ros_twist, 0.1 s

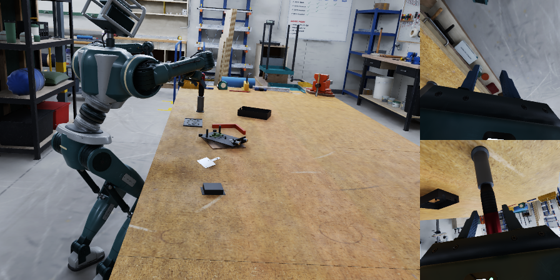R 632 29 162, 78 13 -61, -17 99 0, 52. L 442 270 142, 0 -1 -100, 0 100 -1, 46. Base. Camera -909 -1506 511, 70 65 -30, 69 -72 6

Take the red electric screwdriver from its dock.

right_twist: {linear: {x: 0.056, y: 0.007, z: -0.042}, angular: {x: 0.00, y: 0.00, z: 0.00}}
right_gripper: {position: 0.052}
left_twist: {linear: {x: 0.000, y: 0.000, z: 0.000}, angular: {x: 0.00, y: 0.00, z: 0.00}}
left_gripper: {position: 0.046}
cmd_vel: {linear: {x: 0.000, y: 0.000}, angular: {z: 0.00}}
